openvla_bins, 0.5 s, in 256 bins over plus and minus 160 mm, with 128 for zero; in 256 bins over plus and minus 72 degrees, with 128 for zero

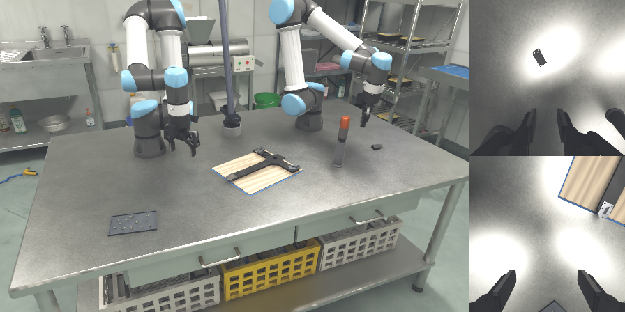R -191 -19 1209, 0 88 48, 87 24 -44, 85. L 571 -158 1449, 0 77 63, -33 60 -73, 32. Camera 700, 0 -88 -48

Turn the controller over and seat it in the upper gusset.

128 128 128 128 128 128 255 187 172 155 131 94 105 95
